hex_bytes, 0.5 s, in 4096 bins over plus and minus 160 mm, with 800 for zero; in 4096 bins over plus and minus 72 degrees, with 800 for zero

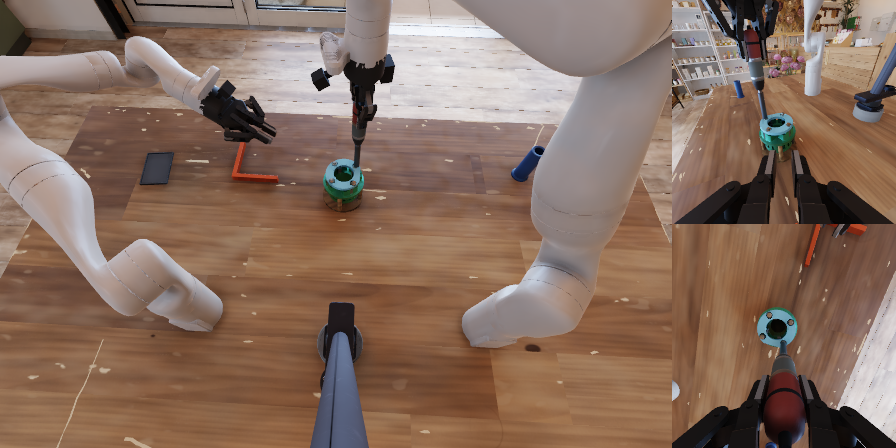R 51 519 526, 0 100 0, -20 0 98, 32. L -172 614 559, 87 34 -37, -41 6 -91, 17. Camera 806, 0 89 45, 100 0 0

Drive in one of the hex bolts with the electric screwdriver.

800800800800800800FFF800800800800800800CDA
